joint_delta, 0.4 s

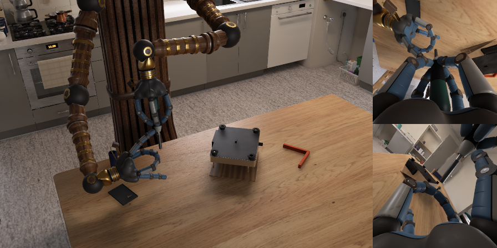R joints 46 37 -67 40 135 -97 -27, 663 -193 940, 1 99 15, 100 -1 0, 0, tips 0 -8 163, 116 0 177, 1 9 163, -125 0 174. L joints 4 73 -84 92 61 -95 66, 639 -184 1088, 20 0 -98, -92 34 -18, 23, tips 0 22 177, 15 -4 177, -7 -21 177, -29 7 177. Torso joints 487. Base. Camera 1850 -609 1832, -78 36 -51, 44 90 -4

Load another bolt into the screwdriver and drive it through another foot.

Rt500503498i508500496m500495496r491500494 L500501501500501499500485t503478486i477505485m499536475r539491473 B500500500
